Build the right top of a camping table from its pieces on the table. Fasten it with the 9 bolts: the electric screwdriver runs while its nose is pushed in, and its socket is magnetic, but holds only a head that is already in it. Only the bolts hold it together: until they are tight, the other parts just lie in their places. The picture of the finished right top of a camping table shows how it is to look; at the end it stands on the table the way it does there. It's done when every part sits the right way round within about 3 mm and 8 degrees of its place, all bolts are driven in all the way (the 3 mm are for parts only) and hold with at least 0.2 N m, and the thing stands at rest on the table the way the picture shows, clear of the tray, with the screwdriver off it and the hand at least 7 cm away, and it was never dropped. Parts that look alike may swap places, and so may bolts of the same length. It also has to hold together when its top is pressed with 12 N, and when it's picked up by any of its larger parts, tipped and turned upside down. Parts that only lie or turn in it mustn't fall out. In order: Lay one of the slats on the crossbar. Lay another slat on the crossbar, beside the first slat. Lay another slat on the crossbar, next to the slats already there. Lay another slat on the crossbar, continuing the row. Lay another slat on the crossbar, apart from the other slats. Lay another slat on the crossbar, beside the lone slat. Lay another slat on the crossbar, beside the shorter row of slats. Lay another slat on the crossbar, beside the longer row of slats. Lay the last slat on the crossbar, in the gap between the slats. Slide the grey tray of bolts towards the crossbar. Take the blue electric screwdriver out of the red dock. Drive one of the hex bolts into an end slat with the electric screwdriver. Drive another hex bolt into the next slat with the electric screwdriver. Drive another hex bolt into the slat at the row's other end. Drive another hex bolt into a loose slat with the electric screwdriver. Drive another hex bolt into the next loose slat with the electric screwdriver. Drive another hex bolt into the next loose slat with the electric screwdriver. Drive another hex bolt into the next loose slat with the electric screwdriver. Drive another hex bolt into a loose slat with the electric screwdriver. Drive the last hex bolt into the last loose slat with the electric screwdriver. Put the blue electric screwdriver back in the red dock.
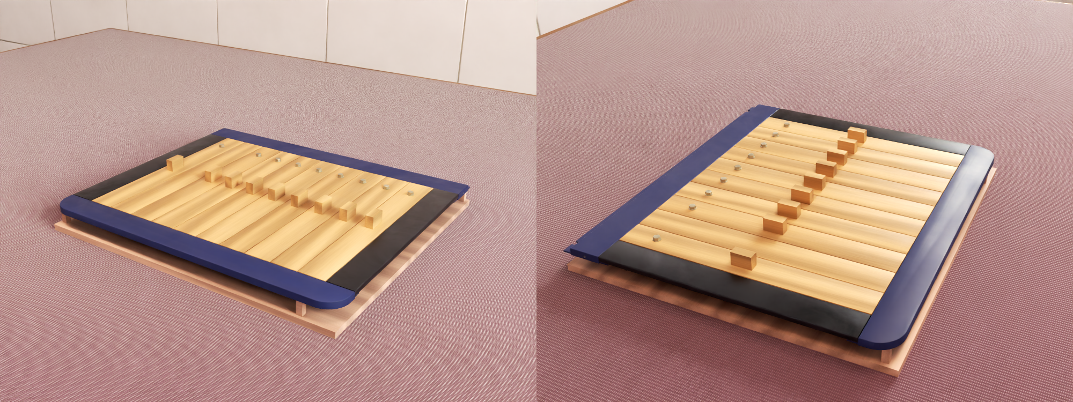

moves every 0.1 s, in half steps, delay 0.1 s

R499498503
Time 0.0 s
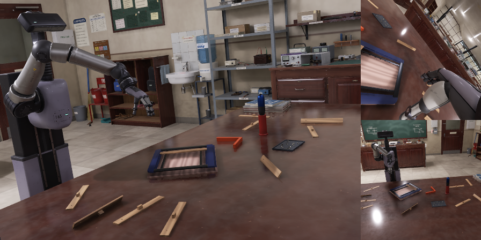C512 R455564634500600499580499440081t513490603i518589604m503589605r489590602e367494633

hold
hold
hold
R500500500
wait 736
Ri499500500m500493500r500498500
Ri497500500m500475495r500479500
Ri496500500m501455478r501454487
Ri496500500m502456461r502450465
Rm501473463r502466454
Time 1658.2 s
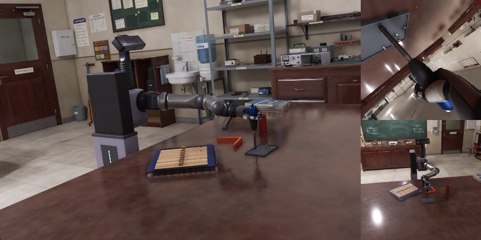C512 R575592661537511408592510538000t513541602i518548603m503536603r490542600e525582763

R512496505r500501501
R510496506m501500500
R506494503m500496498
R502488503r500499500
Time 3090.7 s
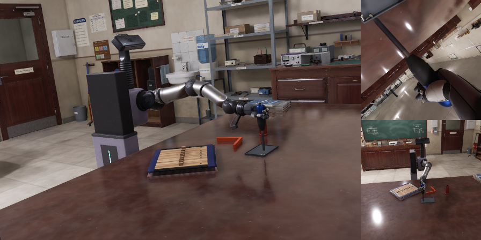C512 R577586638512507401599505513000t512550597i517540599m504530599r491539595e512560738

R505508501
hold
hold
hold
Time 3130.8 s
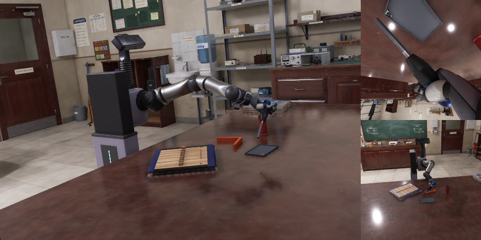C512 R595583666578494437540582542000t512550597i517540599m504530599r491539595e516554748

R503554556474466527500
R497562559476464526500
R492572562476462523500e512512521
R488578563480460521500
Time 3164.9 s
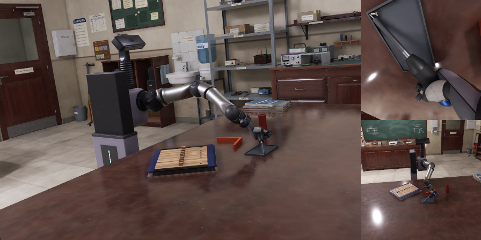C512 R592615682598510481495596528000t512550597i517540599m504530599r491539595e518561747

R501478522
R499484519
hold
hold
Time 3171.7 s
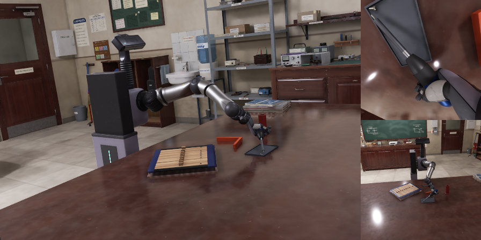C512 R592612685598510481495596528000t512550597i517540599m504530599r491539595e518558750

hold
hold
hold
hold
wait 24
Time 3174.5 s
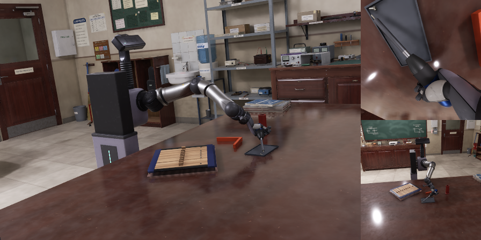C512 R592612685598510481495596528000t512550597i517540599m504530599r491539595e518558750

hold
hold
hold
hold
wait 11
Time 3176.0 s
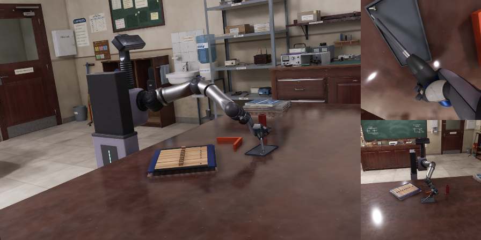C512 R592612685598510481495596528000t512550597i517540599m504530599r491539595e518558750

hold
hold
hold
hold
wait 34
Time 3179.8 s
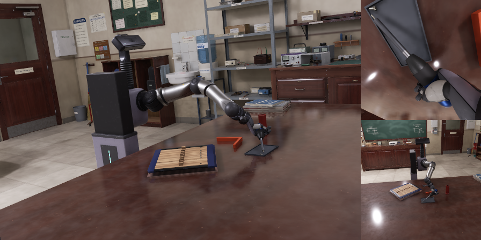C512 R592612685598510481495596528000t512550597i517540599m504530599r491539595e518558750

hold
hold
hold
hold
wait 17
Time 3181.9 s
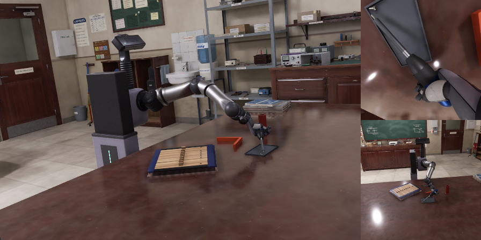C512 R592612685598510481495596528000t512550597i517540599m504530599r491539595e518558750

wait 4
R497488499502502499500
R498476492504504495500
R495454480512510489500
R493430465519514482500
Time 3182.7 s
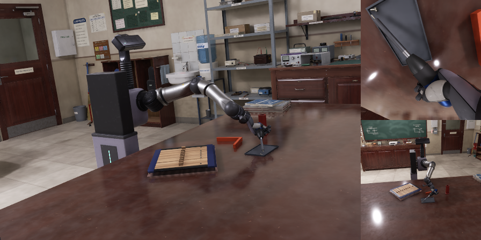C512 R592610684598509480497595530000t512550597i517540599m504530599r491539595e518558750

R487416454528518477500
R483410447532520475500
R475414445534520475500
R467418443534520475500
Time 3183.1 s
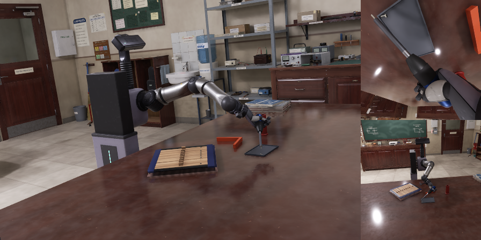C512 R590597676596501471512589544000t512550597i517540599m504530599r491539595e516557746

R455424443535522477500
R442430439537522481500e482504469
R428438435538524482500
R414448432538524485500
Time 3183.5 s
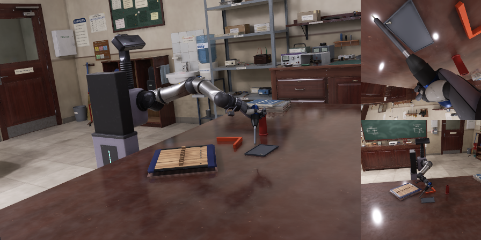C512 R581585664591497458530574560000t512550597i517540599m504530599r491539595e512556740

R403456429535526489500
R394458429532526491500
R391460431529526490500
R388458435526526489500
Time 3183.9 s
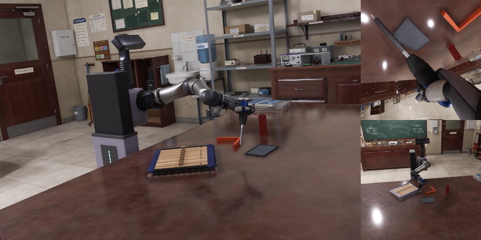C512 R567579654585500447542561567000t512550597i517540599m504530599r491539595e509556736

R389456440524526486500
R390454441523526484500
R388454442524526481500
R385456442525524479500
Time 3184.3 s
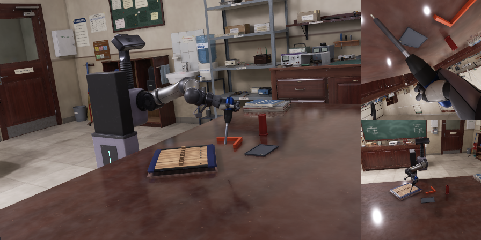C512 R549573643577502436556547568000t512550597i517540599m504530599r491539595e504555731

R384466443526522478500
R383476441527522475500
R382490439527522475500
R381502442530520476500
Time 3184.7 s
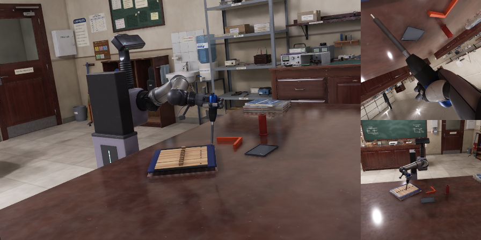C512 R531568633569503427569529566000t512550597i517540599m504530599r491539595e494550724

R391518448528518477500
R409534458526514480500
R436544470520510486500
R467546482
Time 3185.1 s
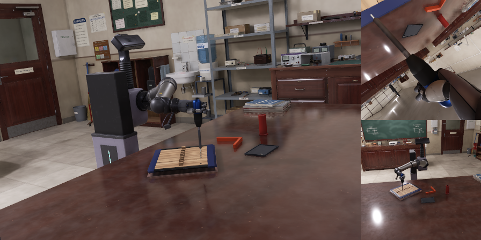C512 R514571625562506422577510563000t512550597i517540599m504530599r491539595e480551717

R486536492
R497520499
hold
hold
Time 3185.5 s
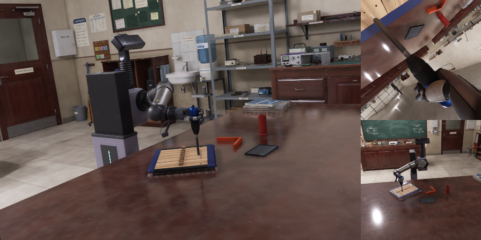C512 R511577622561507421579506562000t512550597i517540599m504530599r491539595e476554714

R500496504502500499500
hold
hold
R498496504
hold
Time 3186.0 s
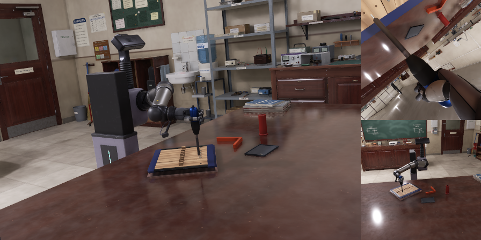C512 R511577622561507421579505562000t512550597i517540599m504530599r491539595e476555714

hold
hold
hold
hold
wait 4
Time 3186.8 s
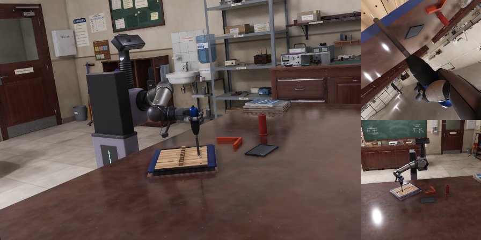C512 R511578622561507421579505562000t512550597i517540599m504530599r491539595e476555714

hold
hold
hold
hold
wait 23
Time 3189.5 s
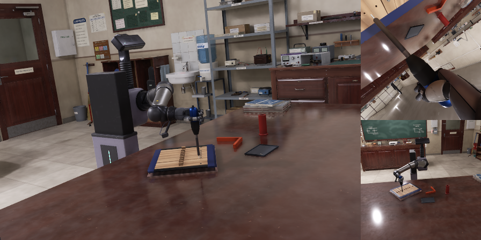C512 R511578622561507421579505562000t512550597i517540599m504530599r491539595e476555714

hold
hold
hold
hold
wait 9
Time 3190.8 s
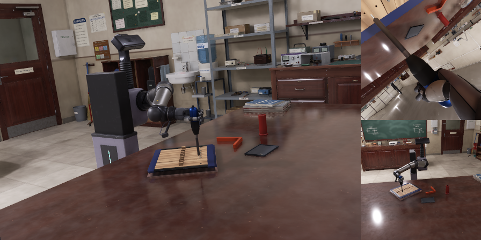C512 R511578622561507421579505562000t512550597i517540599m504530599r491539595e476555714

hold
hold
hold
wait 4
R500496504
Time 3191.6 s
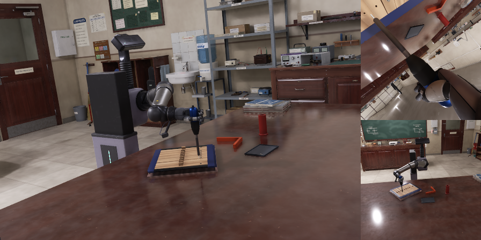C512 R511578622561507421579505562000t512550597i517540599m504530599r491539595e476555714

R501498502
R503502501
R501506497
R500508496
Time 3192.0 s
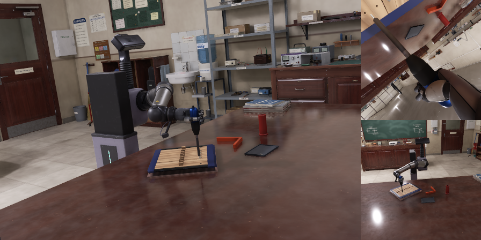C512 R512578622561507421579505562000t512550597i517540599m504530599r491539595e475555713

R500508496
R501506497502500499500
R500504500
R501502502
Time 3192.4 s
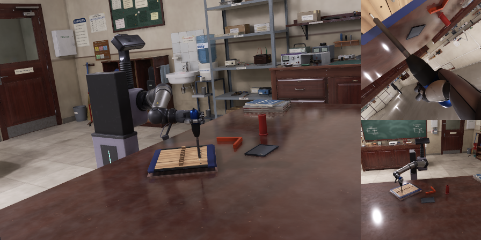C512 R512580621561507421579505562000t512550597i517540599m504530599r491539595e474557712

hold
R500500504
R499500505
hold
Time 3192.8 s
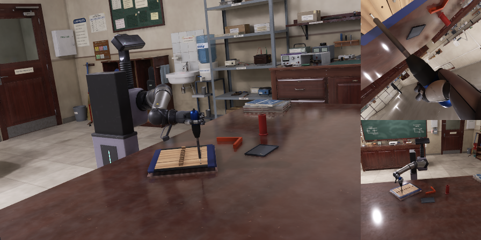C512 R512581620561507421579504562000t512550597i517540599m504530599r491539595e473558712

R500500504
hold
hold
R499498503
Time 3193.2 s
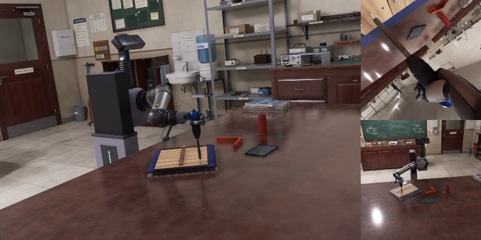C512 R512581620561507421579504562000t512550597i517540599m504530599r491539595e473558712

R499500503
hold
R500496504
R500496504
hold
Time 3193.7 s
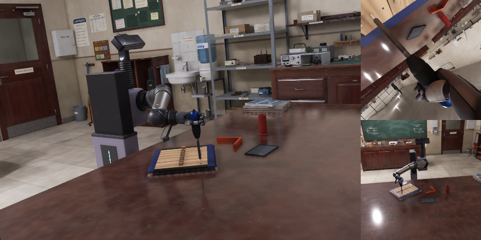C512 R512581620561507421579504562000t512550597i517540599m504530599r491539595e473558712

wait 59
R499494505
hold
R499494503
hold
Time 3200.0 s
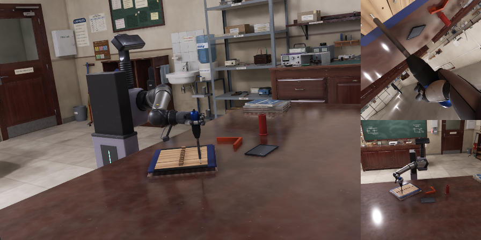C512 R512581620561507421579504562000t512550597i517540599m504530599r491539595e473558712

R499496503
hold
R500498504
R500500504
hold
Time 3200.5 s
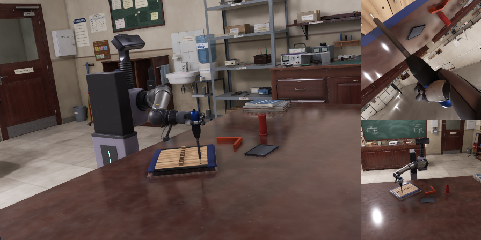C512 R512581620561507421579504562000t512550597i517540599m504530599r491539595e473558712

hold
R499498505
R499498505
R499500505
hold
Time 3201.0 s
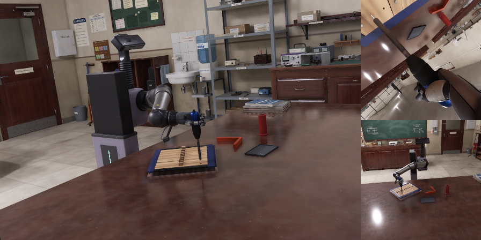C512 R512582620561507421579504562000t512550597i517540599m504530599r491539595e473559712

hold
R499498503
R499498503
R499498503
